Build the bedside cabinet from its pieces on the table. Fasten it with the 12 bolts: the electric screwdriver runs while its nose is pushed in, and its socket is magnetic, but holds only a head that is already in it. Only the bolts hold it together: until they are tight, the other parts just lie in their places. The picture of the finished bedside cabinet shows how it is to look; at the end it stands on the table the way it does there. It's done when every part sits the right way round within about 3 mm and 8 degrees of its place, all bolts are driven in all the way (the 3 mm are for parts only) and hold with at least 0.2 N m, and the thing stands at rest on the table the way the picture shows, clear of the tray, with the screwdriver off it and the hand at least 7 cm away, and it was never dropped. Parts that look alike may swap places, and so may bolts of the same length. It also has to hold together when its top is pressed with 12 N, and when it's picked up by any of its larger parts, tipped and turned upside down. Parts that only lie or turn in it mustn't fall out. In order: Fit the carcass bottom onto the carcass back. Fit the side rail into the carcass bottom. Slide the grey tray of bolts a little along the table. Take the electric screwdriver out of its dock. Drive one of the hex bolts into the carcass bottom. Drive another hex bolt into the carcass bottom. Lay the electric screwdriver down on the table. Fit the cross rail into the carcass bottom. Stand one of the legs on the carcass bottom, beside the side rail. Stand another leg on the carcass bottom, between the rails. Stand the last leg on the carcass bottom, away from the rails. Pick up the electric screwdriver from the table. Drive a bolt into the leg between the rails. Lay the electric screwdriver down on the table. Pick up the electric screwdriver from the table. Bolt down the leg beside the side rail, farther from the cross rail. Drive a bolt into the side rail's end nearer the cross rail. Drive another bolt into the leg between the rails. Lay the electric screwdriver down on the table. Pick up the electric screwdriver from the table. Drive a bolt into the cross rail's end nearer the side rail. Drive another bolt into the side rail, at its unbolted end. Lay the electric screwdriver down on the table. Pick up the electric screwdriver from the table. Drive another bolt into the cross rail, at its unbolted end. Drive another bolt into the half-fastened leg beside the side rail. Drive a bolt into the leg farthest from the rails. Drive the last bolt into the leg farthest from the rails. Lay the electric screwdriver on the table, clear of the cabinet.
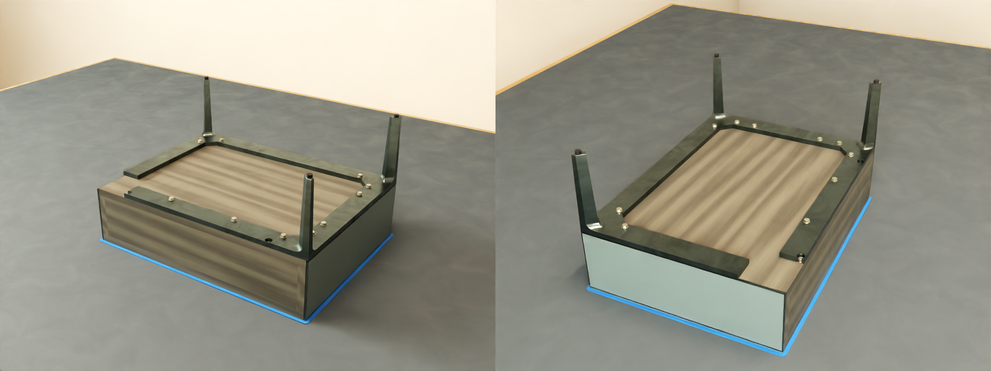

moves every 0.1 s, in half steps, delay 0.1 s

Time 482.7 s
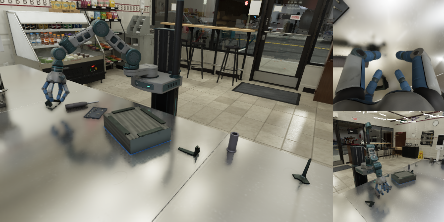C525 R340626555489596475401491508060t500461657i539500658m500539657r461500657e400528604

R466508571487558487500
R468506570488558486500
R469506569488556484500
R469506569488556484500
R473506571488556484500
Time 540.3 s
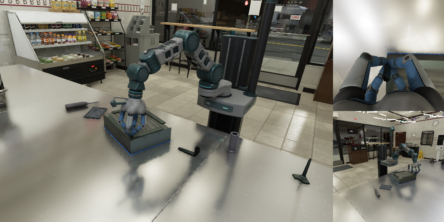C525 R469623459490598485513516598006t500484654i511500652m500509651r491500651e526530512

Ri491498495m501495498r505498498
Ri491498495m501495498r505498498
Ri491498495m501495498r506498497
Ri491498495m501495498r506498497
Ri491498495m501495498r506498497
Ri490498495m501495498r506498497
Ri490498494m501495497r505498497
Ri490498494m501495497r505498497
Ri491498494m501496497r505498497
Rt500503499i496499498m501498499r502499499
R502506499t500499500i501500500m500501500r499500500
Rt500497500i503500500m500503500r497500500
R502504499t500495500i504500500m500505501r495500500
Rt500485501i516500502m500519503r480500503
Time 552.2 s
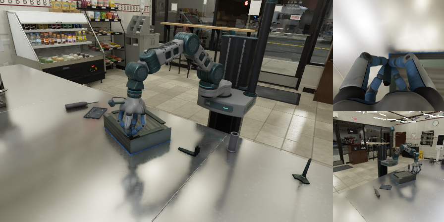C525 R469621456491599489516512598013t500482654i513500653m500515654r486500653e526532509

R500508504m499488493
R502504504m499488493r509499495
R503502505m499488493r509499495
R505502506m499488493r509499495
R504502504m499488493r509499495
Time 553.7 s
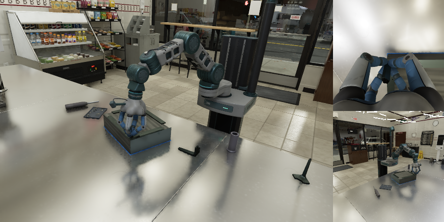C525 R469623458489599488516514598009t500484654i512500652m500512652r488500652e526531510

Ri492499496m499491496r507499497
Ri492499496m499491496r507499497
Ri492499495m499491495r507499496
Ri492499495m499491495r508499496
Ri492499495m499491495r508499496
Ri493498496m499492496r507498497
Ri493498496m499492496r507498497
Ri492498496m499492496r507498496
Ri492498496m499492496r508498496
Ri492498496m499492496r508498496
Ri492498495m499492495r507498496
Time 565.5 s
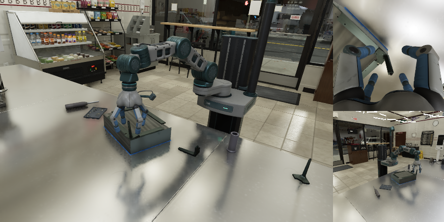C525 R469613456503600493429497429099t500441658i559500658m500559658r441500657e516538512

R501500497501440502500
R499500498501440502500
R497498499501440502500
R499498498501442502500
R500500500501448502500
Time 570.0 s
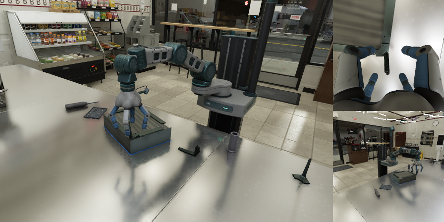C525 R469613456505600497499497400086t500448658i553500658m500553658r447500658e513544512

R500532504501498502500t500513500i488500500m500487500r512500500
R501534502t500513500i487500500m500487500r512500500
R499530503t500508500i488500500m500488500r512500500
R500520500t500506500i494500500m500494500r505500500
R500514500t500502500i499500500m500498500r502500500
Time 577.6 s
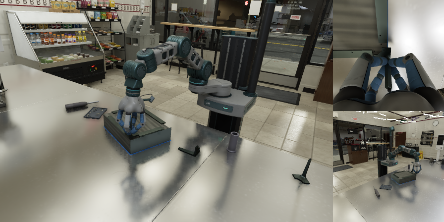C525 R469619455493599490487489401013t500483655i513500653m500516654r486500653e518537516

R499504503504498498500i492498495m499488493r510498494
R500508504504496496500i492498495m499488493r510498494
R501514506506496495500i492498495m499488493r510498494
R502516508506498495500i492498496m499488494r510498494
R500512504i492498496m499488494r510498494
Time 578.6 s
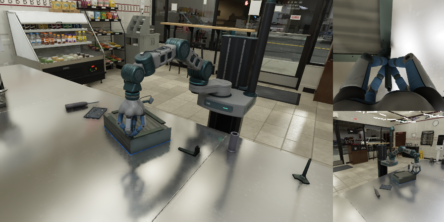C525 R470623457497600495490495401008t500486654i511500651m500513653r489500652e516539515

R496502506t500507497i493498498m499489495r508498497
R496504506t500506497i492500496m500489494r509500496
hold
R500508504502502499500t500506498i492500496m500488494r511500495
R496510502t500505498i494500497r512500494
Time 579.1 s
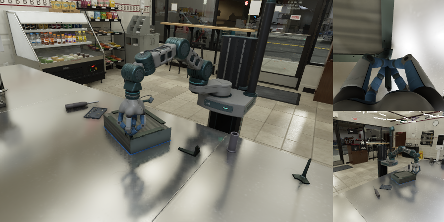C525 R470622458497600495490494401004t500489653i508500651m500512653r487500653e516539516

hold
R498510501m500489494
R499510498
hold
Rr513500493
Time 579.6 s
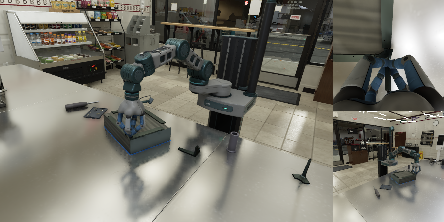C525 R469623458497600495489495401003t500490653i507500650m500512653r486500654e516540515

Ri496500498
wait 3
Rm499488493
Rm499488493
Rm499488493
Rm499488493
Rm499488493r514501492
Ri497501498m499488493r514501492
Ri497501498m499488493r514501492
Ri497501498m499488493r514501492
Ri497501498m499488493r514501492
Rt500502499i498501499m499492496r510501495
Rt500501500i499500500m500498499r503500499
Rt500499500i501500500m500501500r499500500
Rt500496500i503500500m500503500r497500500
R500504500t500493501i507500501m500505500r495500500
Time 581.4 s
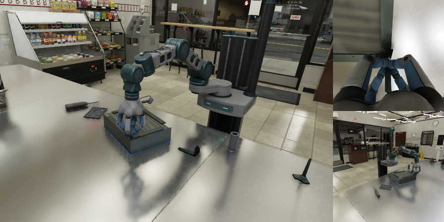C525 R470623458498600495489495401006t500489653i508500651m500514654r484500654e516540515

R500500500t500475503i526500505m500522502r478500502
Rt500476504i527500506m500529503r475500503
Ri522500505m500520503r483500503
Rt500493501m500508501r493500501
Rt500497501i505500501
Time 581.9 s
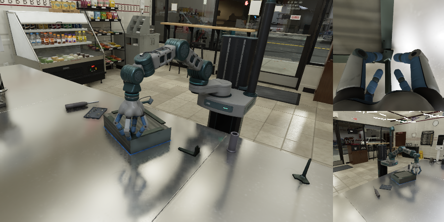C525 R470623458498600495489495401056t500464657i533500656m500539657r462500657e516540515

R500498500t500492500i510500500m500506500r493500500
R500492500t500484500i517500500m500515500r484500500
R501484502500496500500t500494500i507500500m500506500r493500500
R500476500500484500500t500487500i514500500m500513500r486500500
R500474500500468500500t500490500i511500500m500510500r490500500
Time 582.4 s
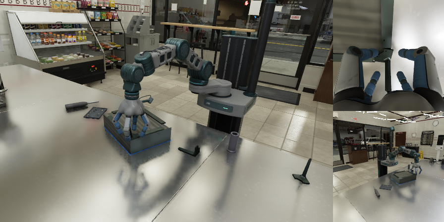C525 R470621458498600495492495400079t500451657i549500657m500549657r451500657e516539515

R499474498500456500500t500491500
R499476498500450500500
R498482501500456500500e490510507
R500488500500468500500
R500494500500484500500
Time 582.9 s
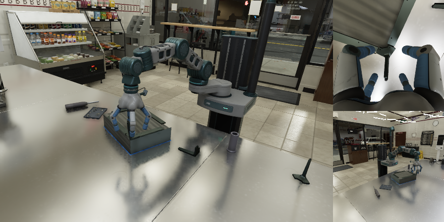C525 R469615458499600495530495405099t500441657i559500657m500559657r441500657e515540517

hold
hold
hold
hold
hold
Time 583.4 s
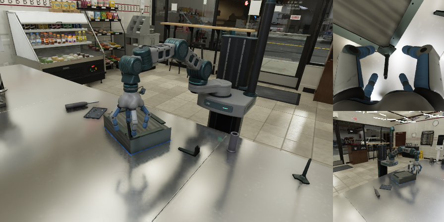C525 R470615458500600495534495406099t500441657i559500657m500559657r441500657e515540517

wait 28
R500500500500502500500t500505500i495500500m500496500r504500500
R498500501502512499500t500504500i494500500m500493500r506500500
R497500499501526497500t500510499i485500499m500485499r515500498
R496500497503542496500t500515498i477500496m500477496r523500496
R497498499504554498500t500499500i502500500m500503500r498500500
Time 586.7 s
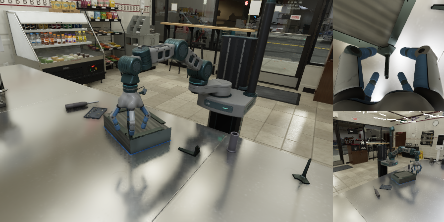C525 R469615457500600496516496401074t500452656i546500656m500545656r455500656e515541515

R499498498504558500500t500494501i509500501
R501500497504556500500t500504501i499500502m500499502r501500502
R499512498504544498500t500512501i489500501m500489501r511500501
R499522498502530499500t500512500i488500500m500489500r512500500
R497530499500516500500t500512500i488500500m500488500r512500500
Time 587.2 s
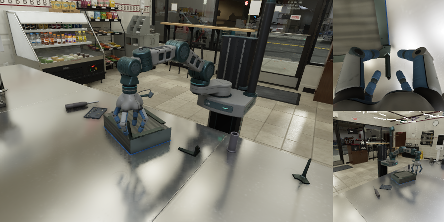C525 R469617457500600499472499404063t500459658i541500658m500541657r460500658e516542512

R499532498t500504499i494500499m500494499r506500499
R499526498t500509497i487500496m500487496r513500496
R500516500t500513495i479500492m500480492r520500492
R500508500t500514495i480500492m500480492r520500492
Rt500509497i486500495m500486495r514500495
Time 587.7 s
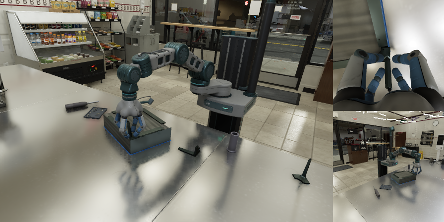C525 R468622457500600499470499405030t500473654i522500653m500523652r478500653e515544511

R500500500t500492504i514500506m500513506r487500506
Ri518500508m500517508
Ri517500507m500517507r484500507
Rt500501501i500500502m500501502r499500502
Rt500503501
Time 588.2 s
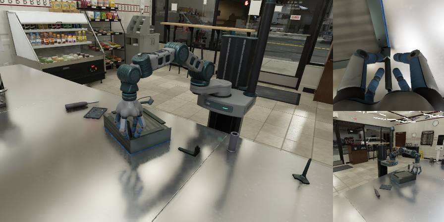C525 R468623457500600499470499405044t500469657i532500658m500532658r469500657e515544511

Rt500504501m500495500r505500500
Rt500504500i495500500m500495500r505500500
Ri499500500m500498500r501500500
Rt500504498i494500498m500494498r506500498
Rt500509496i487500494m500487494r513500494
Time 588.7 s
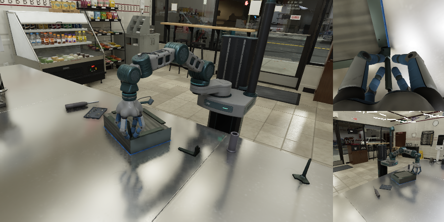C525 R468622457500600499470499405032t500474657i525500657m500526657r475500657e515544511

Rt500513495i480500491m500481491r520500491
Rt500511496i483500492m500484492r516500492
Rt500505498i493500497m500492497r507500497
Rt500506497i492500496m500491496r508500496
Ri491500495m500490495r509500495
Rt500507497m500489494r510500495
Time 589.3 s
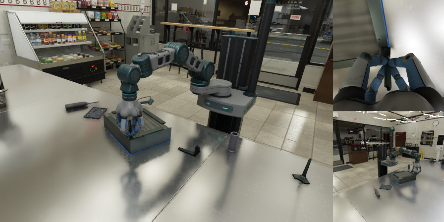C525 R468622457500600499470499405013t500482654i513500653m500515653r486500653e515544511

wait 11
R500498500
R500496500r509500495
R502494499499496503500
R504492498496490504500t500507496
R504492498492486506500
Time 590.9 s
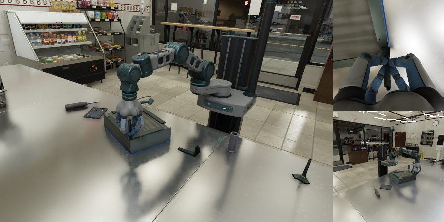C525 R468622457499600498471498404013t500482654i513500653m500515653r486500653e515543512

R504494500493482508500
R504496500493482508500
R504498500494486505500
R503498501496492504500
hold
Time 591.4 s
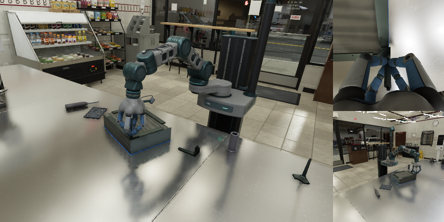C525 R469621456493599491486490401013t500482654i513500653m500515653r486500653e518536516

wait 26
Rr509499495
Rr509499495
Rr509499495
Rr509499495
Rr509499495
Rr509499495
Rr509499495
Rr509499495
R498500501502500499500m499489494r509499495
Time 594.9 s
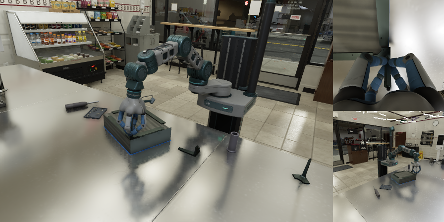C525 R470621456493599491487490401013t500482654i513500653m500515653r486500653e518536516

R499502503504500498500m499489494r509499495
R497506504505500497500m499489494r509499495
R497506504m499489494r509499495
Rm499489494r509499495
R499502503m499489494r509499495
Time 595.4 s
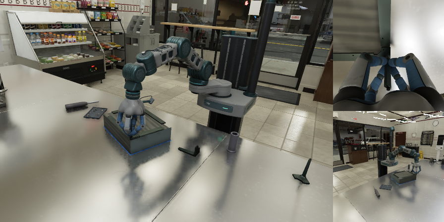C525 R469622457494600493486493401013t500482654i513500653m500515653r486500653e517538515

Rm499489494r509499495
Rm499489494r509499495
Rm499489494r509499495
Rm499489494r509499495
Rm499489494r509499495
Rt500508496m499489494r509499495
Rm499489494r509499495
Rm499489494r509499495
Rm499489494r509499495
Rm499489494r509499495
Rm499489494r509499495
Rm499489494r509499495
Rm499489494r509499495
Rm499489494r509499495
Ri491499495m499489494r509499495
Ri491499495m499489494r509499495
Ri491499495m499489494r509499495
Ri491499495m499489494r509499495
Ri491499495m499489494r509499495
Ri491499495m499489494r509499495
Ri491499495m499489494r509499495
Ri491499495m499489494r509499495
Ri491499495m499489494r509499495
Ri491499496m499489495r509499496
Ri491499496m499489495r509499496
Ri491499495m499489494r509499495
Ri491499495m499489494r509499495
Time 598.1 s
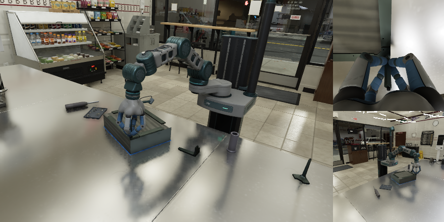C525 R469622457494600493486493401013t500482654i513500653m500515654r486500653e517538515

Ri491499495m499489494r509499495
Ri491499495m499489494r509499495
Ri491499495m499489494r509499495
Ri491499495m499489494r509499495
Ri491499495m499489494r509499495
Ri491499495m499489494r509499495
Ri491499495m499489494r509499495
R502500499502498499500i491499495m499489494r509499495
R502502499i491499495m499489494r509499495
R500504500503500501500i491499495m499489494r509499495
R501502502i491499495m499489494r509499495
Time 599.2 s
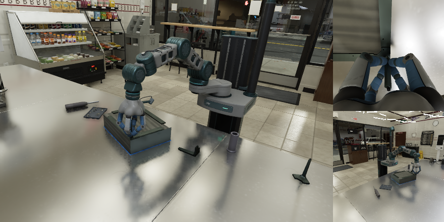C525 R469622457494600495487494401013t500483654i513500653m500515654r486500653e517538514

Ri491499495m499489494r509499495
R501504502i492499495m499489493r509499495
Ri492499495m499489493r509499495
Ri492499496m499489494r509499495
Ri492499496m499489494r509499495
